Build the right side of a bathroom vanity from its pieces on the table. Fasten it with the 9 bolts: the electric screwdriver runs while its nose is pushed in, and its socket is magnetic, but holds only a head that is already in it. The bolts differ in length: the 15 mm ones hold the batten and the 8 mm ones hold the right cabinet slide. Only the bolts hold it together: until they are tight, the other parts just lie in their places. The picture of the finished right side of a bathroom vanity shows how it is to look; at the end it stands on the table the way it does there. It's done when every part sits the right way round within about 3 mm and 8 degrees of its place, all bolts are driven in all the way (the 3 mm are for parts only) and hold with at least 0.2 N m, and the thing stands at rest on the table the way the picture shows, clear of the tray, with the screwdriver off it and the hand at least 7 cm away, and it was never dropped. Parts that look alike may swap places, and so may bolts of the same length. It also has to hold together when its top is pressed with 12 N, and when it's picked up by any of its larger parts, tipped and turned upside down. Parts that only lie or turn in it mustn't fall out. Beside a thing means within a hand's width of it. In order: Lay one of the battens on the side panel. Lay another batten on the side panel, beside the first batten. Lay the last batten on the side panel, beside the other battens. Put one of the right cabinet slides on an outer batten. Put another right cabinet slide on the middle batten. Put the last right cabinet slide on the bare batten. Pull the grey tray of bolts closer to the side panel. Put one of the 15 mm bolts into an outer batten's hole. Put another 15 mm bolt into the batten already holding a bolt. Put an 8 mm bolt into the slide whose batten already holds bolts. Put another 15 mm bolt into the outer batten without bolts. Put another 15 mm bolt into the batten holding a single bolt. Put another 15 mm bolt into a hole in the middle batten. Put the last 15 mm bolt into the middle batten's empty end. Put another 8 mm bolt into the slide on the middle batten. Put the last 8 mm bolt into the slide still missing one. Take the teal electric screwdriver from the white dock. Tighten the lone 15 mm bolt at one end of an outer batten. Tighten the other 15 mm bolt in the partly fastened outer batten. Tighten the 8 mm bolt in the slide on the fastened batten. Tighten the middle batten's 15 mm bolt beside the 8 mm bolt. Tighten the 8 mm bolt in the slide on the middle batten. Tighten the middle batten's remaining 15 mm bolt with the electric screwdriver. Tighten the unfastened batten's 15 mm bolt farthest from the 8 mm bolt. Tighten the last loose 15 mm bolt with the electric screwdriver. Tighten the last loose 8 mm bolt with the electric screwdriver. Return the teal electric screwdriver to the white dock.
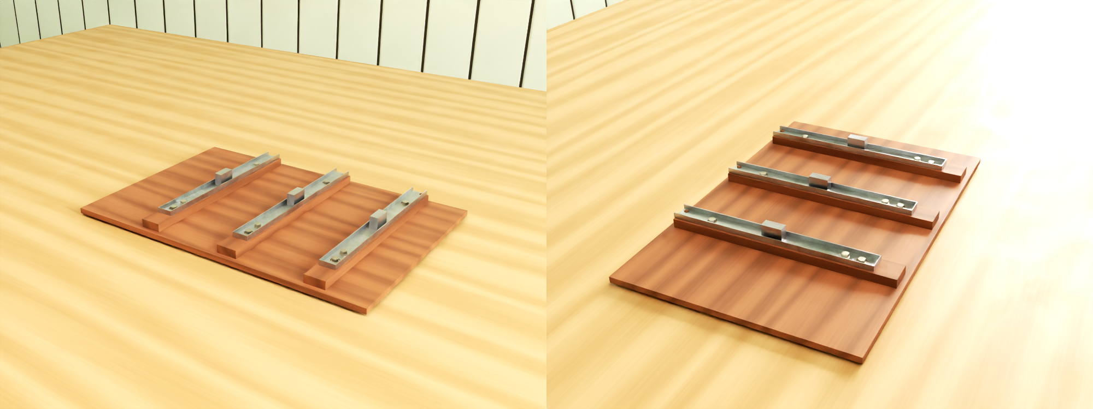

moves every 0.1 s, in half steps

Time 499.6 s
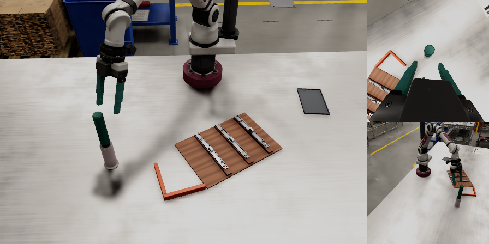C546 R449651412479593469418501557056

hold
hold
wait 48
R500500500500500500494
R498508495500506500500
R494520489500512500500
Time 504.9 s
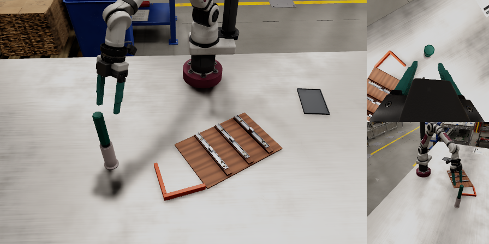C546 R449652412478593469418500558051

R487532481500520500500
R483540475500524500500
R481544474500524500500
R482546477499518502500
R483546479497512501500
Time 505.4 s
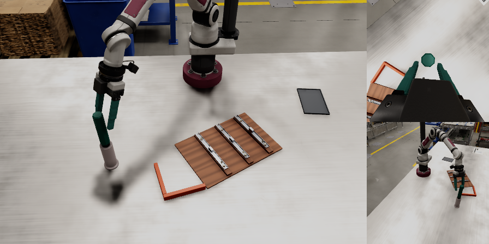C546 R445662407473593474430500572050

R485546480
R489542486500502500500
R491534490
R495522496
hold
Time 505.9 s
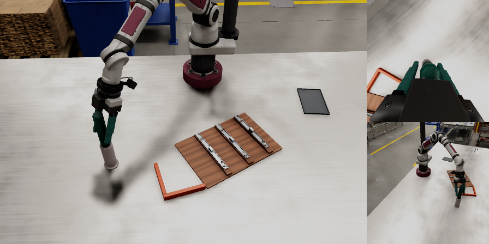C546 R442672403472593475432500574050

hold
R500498500500500500460
R500500500500500500460
R500500500500500500460
R500500500500500500462
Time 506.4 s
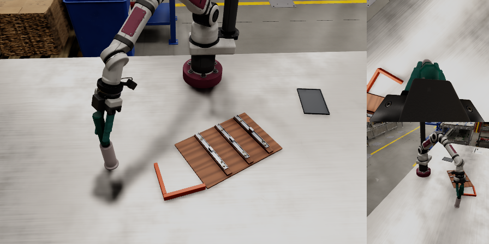C546 R442672403472593475432500574028

hold
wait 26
R500498500
R502484501
R501466503
R502446501
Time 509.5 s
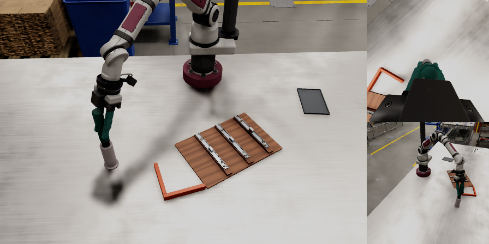C546 R442669403472593475432500574028

R500434500
R500426500
R498426499
R499426497
R505428498
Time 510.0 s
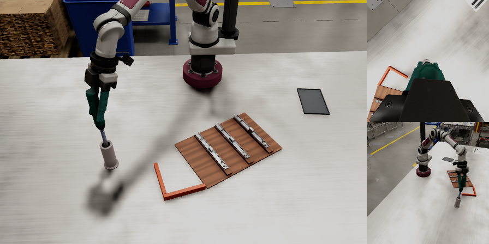C546 R442649403473593475432500574028

R530444496500486500500
R560466494501470498500
R585488492503458497500
R599500494504452495500
R603506504504450495500
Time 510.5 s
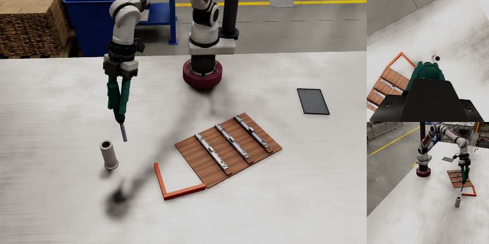C546 R461643402483594470413500549028

R604506513503450497500
R607508521502450496500
R608512524502450496500
R608512528502452496500
R608510533501452498500
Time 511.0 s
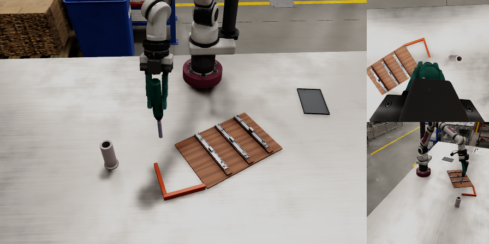C546 R488646408498594466400501508028

R606508538499452497500
R601508543499454497500
R593510546499456497500
R584516548498456499500
R573532548498462499500
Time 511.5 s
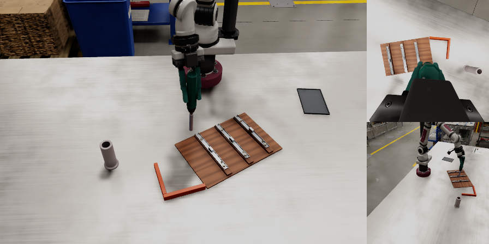C546 R510648418511593466404501472028

R561548545498468499500
R544558533498478499500
R528560521498486499500
R514552513
R504540506
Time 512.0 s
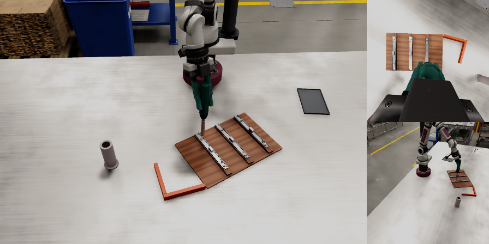C546 R520662425517592466410501456028

R499524502500498500500
hold
hold
hold
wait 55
R498504504
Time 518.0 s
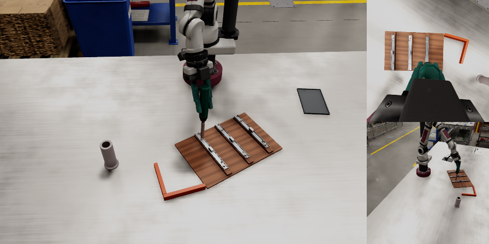C546 R520665425517592466411500455028

R495508506
R495510506
R498508504
R500506500
R500506500
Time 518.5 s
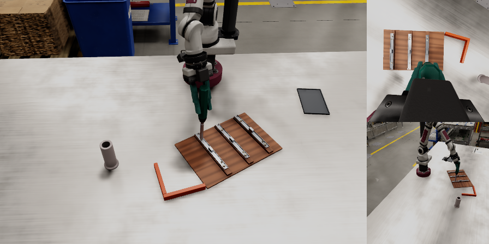C546 R520667426517592466411500455028

R500508500
R500510500
hold
R499508502
hold
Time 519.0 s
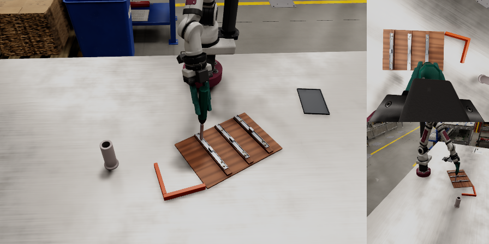C546 R520668426518592466411501455028

R501506503
hold
R499506502502500501500
R499506502
hold
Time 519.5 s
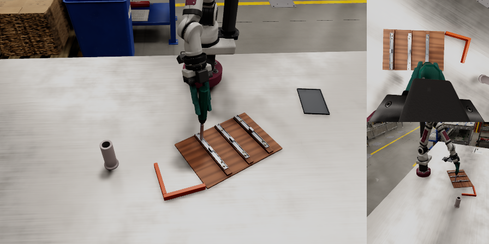C546 R520668426518592466411501455028

R501506503
hold
hold
R499506502
hold
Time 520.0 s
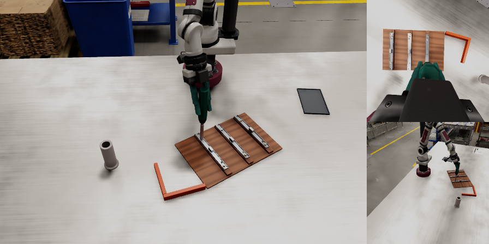C546 R520669426518592466411501455028

R499506502
hold
R499508502
hold
hold
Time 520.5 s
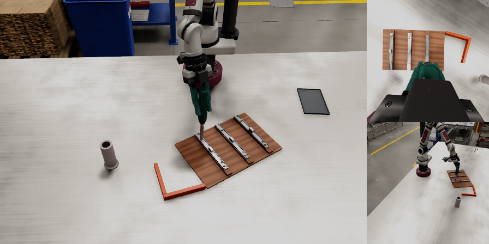C546 R520669426518592466411501455028

hold
hold
hold
hold
hold
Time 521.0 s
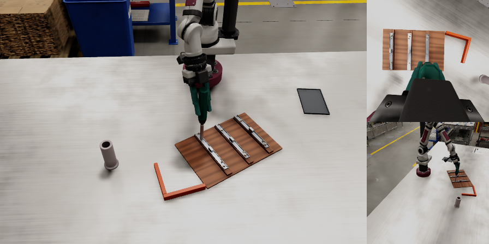C546 R520669426518592466411501455028

R499506502
R499508502
hold
hold
R499508502
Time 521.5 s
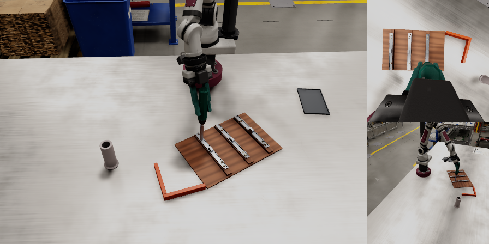C546 R520669426518592466411501455028

hold
hold
hold
hold
hold
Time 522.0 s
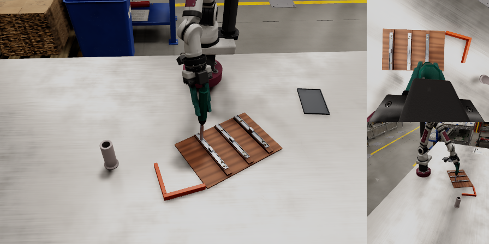C546 R519670426518592466411501455028

hold
hold
hold
hold
R499506502
